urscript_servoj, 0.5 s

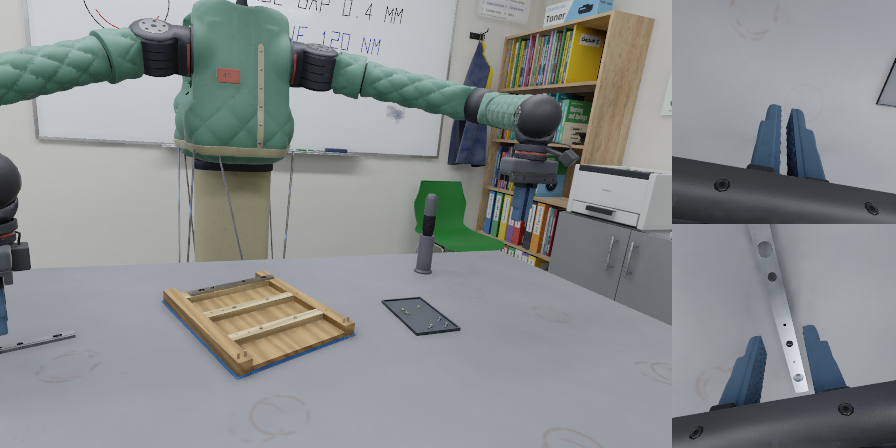R joints 54 56 -70 93 -110 80 106, 772 -419 50, 0 0 -100, -95 -32 0, 33. L joints 67 67 -73 97 80 -86 -155, 759 522 202, -1 0 -100, -7 -100 0, 7. Torso joints 754. Camera 1452 -152 362, -91 33 -23, 33 94 7
servoj([0.9436, 0.9832, -1.2273, 1.6271, -1.9215, 1.3972, 1.8558]) # right
rq_move(177) # right
servoj([1.1627, 1.1752, -1.2799, 1.6926, 1.4000, -1.4945, -2.7100]) # left
rq_move(238) # left
set_torso([0.754])

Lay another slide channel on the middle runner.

servoj([0.9111, 0.9634, -1.2368, 1.5888, -1.9457, 1.3537, 1.8445]) # right
rq_move(235) # left
